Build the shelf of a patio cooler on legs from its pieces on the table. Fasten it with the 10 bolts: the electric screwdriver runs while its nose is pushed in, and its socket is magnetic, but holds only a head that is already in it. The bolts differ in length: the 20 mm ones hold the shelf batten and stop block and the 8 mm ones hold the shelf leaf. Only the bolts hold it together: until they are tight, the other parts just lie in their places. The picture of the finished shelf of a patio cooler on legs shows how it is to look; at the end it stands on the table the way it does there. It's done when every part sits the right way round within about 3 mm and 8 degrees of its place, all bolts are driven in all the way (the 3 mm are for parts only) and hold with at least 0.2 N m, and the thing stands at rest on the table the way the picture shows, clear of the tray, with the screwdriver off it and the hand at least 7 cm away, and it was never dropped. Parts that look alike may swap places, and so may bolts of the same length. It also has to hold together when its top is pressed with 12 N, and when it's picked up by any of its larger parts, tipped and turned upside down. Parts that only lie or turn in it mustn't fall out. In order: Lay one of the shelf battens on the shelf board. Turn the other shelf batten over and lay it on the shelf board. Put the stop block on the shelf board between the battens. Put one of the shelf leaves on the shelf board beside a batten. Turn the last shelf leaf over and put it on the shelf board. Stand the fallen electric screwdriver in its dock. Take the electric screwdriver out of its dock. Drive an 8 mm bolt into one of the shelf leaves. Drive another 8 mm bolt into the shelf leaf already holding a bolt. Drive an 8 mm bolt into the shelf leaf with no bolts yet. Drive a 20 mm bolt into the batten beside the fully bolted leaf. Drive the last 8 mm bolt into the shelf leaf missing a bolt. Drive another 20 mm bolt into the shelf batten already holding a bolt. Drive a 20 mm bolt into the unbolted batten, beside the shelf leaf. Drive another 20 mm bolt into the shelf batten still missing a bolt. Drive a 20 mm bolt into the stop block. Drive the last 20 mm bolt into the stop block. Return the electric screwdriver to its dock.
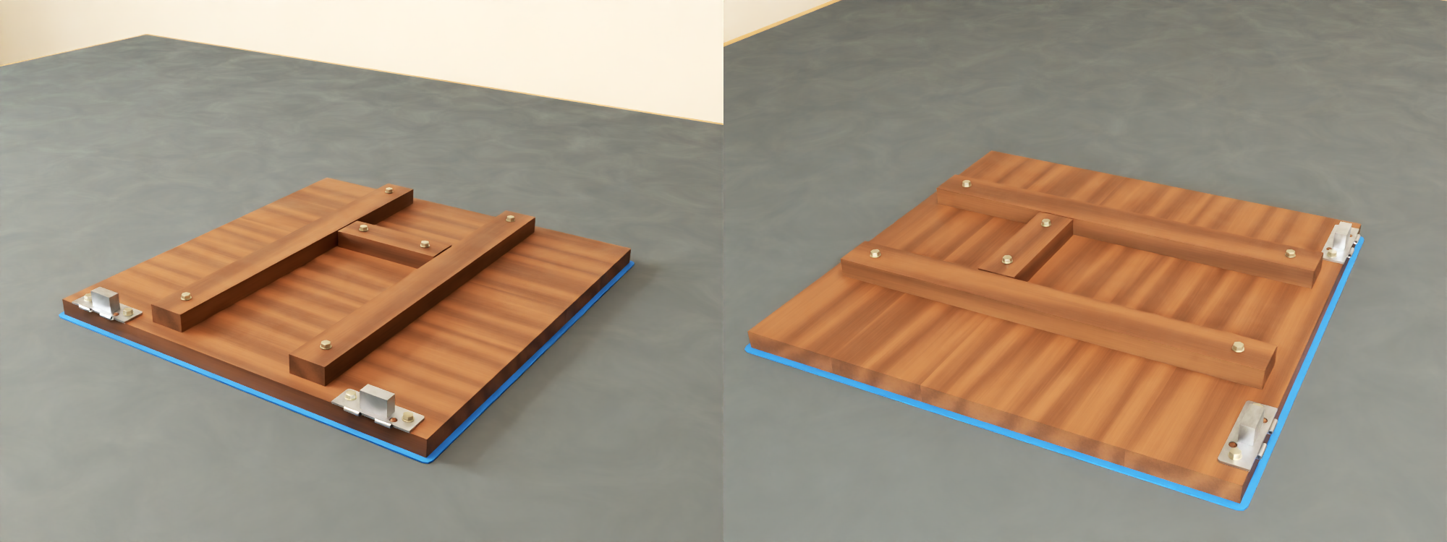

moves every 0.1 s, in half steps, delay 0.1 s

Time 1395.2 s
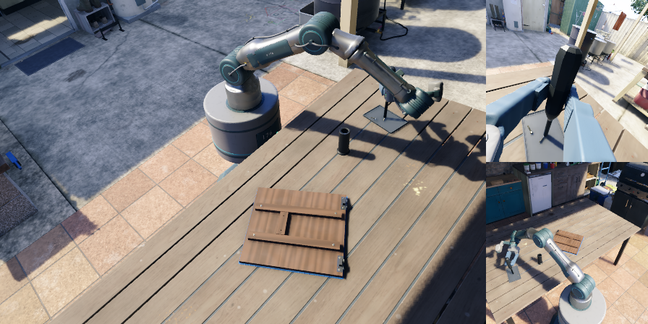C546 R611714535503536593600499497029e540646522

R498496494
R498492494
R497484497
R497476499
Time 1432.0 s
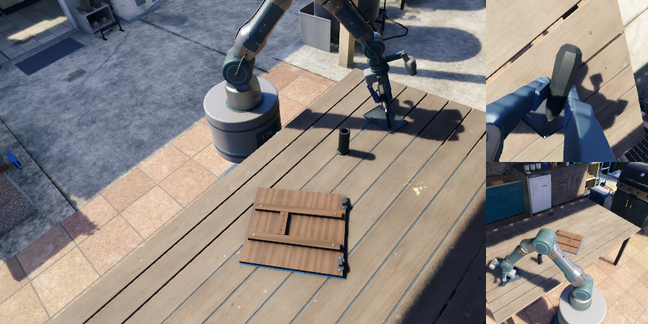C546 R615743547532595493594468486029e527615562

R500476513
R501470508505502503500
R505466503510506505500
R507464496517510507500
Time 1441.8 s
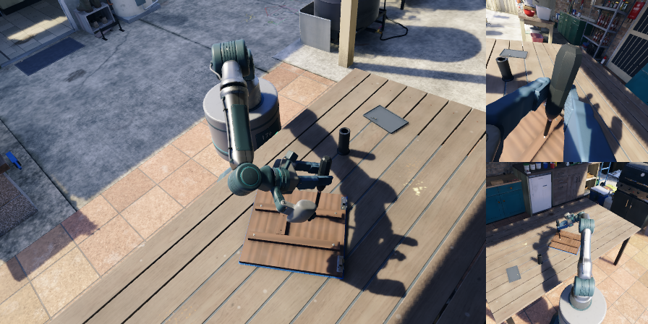C546 R530701413589539522523503403029e469639488

R403498463497514491500
R408502466497514491500
R418502471497512491500
R438500479500508494500
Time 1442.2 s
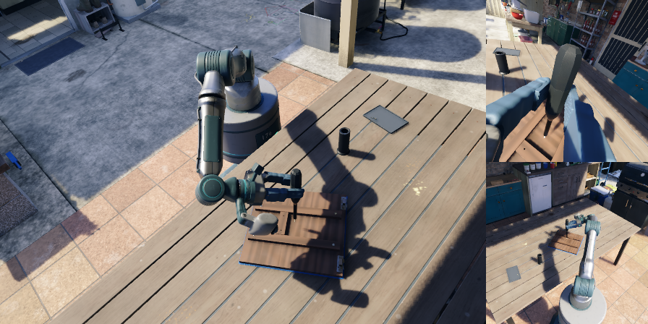C546 R510701405594533512512500401029e458643485

R459500486501506496500
R480498496
R494496500
hold
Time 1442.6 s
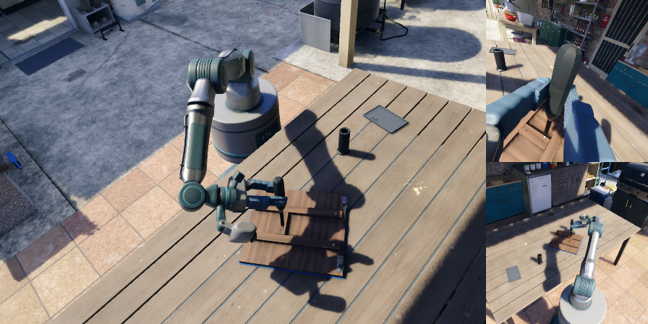C546 R500702401595529508508500400029e452647484

hold
hold
hold
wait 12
R497498505
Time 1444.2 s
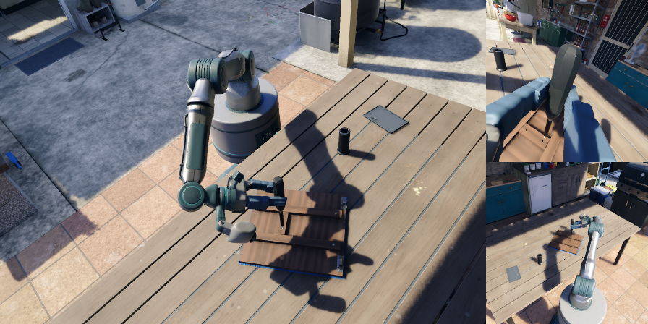C546 R500702401595529507508500400029e452647484

R496500506
R492500507
R492500507
R496502506
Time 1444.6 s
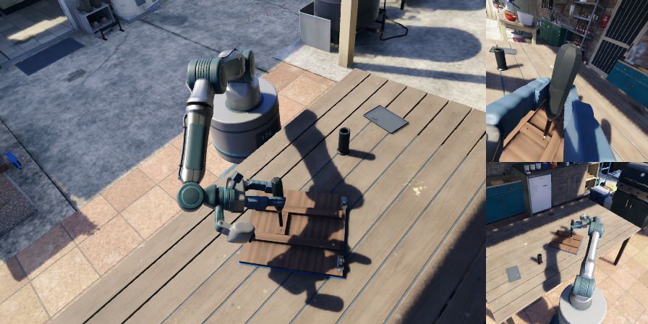C546 R499703401595529507508500400029e452647484

R499502504
R501502504
R501500504
R501502504
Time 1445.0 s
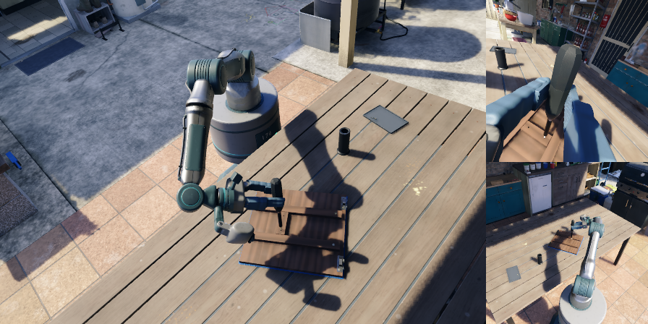C546 R499704401595529507508500400029e451648484

R501502504
R499496504
hold
hold
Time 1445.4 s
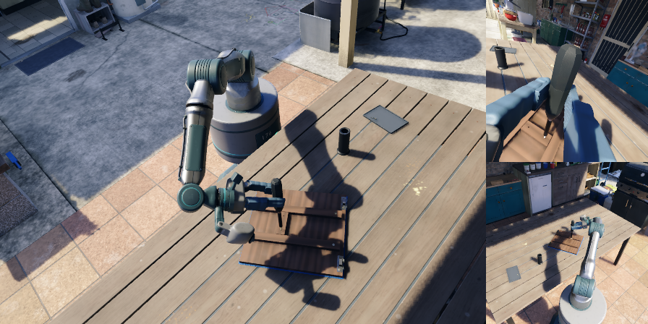C546 R499704402595529507508500400029e451648484

hold
hold
hold
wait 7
R501494502
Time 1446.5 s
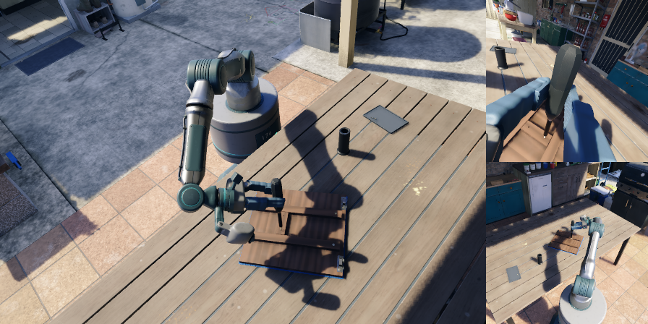C546 R499704402595529507508500400029e451648484

R501492502
R501492502
R499496503
R499502503
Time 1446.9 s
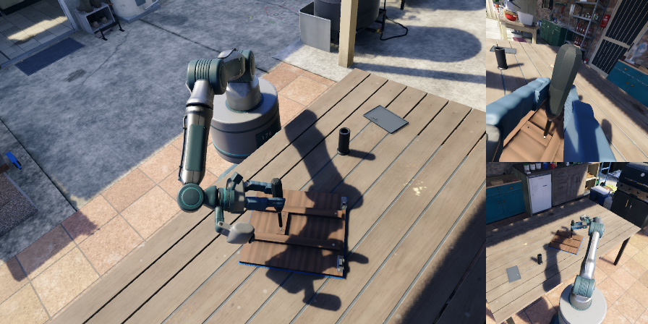C546 R499704401595529508508500400029e451648484

R499504503
R501504502
R501504504
R499506504
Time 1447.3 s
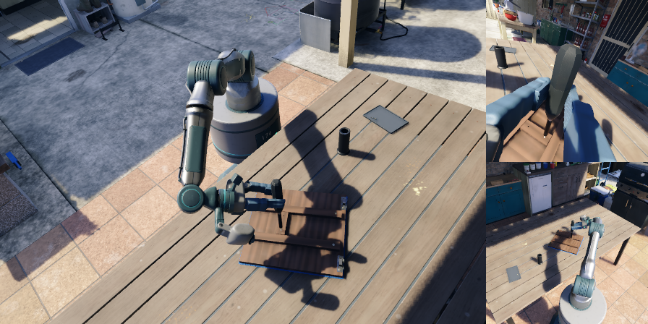C546 R499705401595529507508500400029e451648484

R499506504
R499504504
R501504504
R501504504
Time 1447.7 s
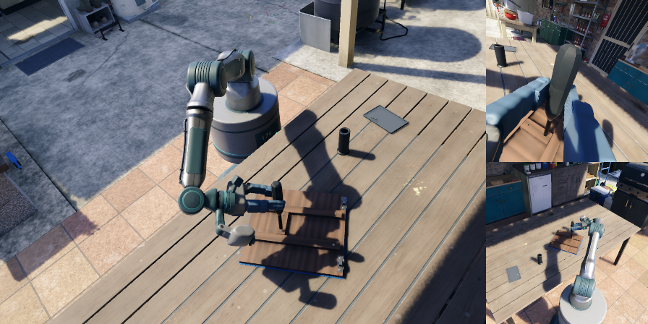C546 R499707401595529507508500400029e451649483

R501504502
R499496503
hold
hold
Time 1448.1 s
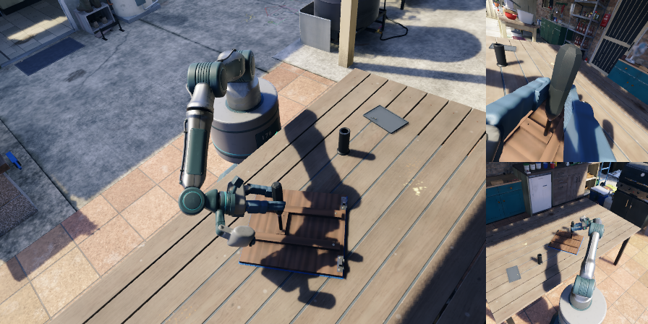C546 R499708401595529507508500400029e451650483

hold
hold
R501496504
hold
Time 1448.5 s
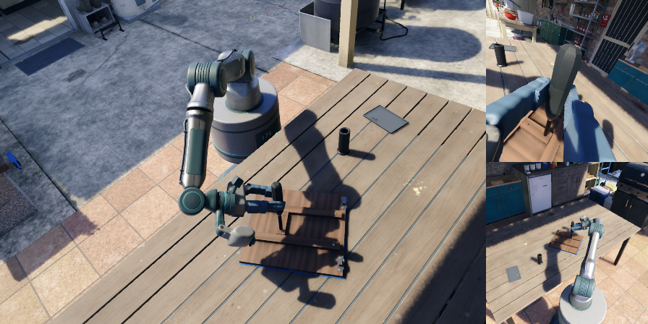C546 R499708401595529507508500400029e451649483

hold
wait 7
R499498504
R499502504
R499504504
